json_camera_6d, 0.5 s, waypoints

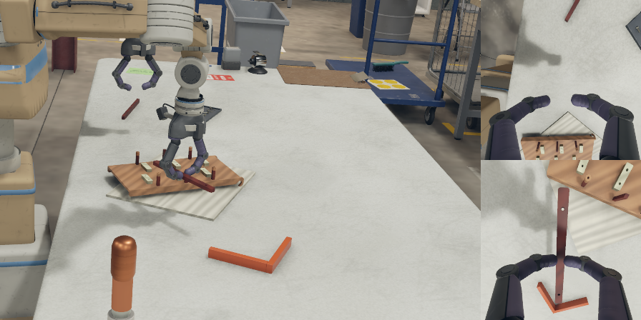R -120 39 1655, -10 93 36, 69 -19 70, 8, tips 0 -13 129, 0 11 129. L -276 -185 2095, -9 93 36, 88 -10 47, 29, tips 0 23 130, 0 -23 130. Base. Camera 739, 9 -93 -36
{"right": {"position": [-0.120, 0.039, 1.655], "rotation": [-0.721, -0.314, 0.618, 0.686, -0.194, 0.702], "gripper": 0.008, "thumb": [0.000, -0.013, 0.129], "index": [0.000, 0.011, 0.129]}, "left": {"position": [-0.276, -0.185, 2.095], "rotation": [-0.472, -0.361, 0.804, 0.877, -0.099, 0.470], "gripper": 0.029, "thumb": [0.000, 0.023, 0.130], "index": [0.000, -0.023, 0.130]}, "base": [0.000, 0.000, 0.000]}

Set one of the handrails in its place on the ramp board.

{"right": {"position": [-0.120, 0.009, 1.745], "rotation": [-0.985, -0.035, -0.166, -0.142, -0.370, 0.918], "gripper": 0.000, "thumb": [0.000, -0.010, 0.128], "index": [0.000, 0.005, 0.126]}, "left": {"position": [-0.277, -0.185, 2.095], "rotation": [-0.479, -0.364, 0.799, 0.872, -0.098, 0.479], "gripper": 0.029, "thumb": [0.000, 0.023, 0.130], "index": [0.000, -0.022, 0.130]}, "base": [0.000, 0.001, 0.000]}
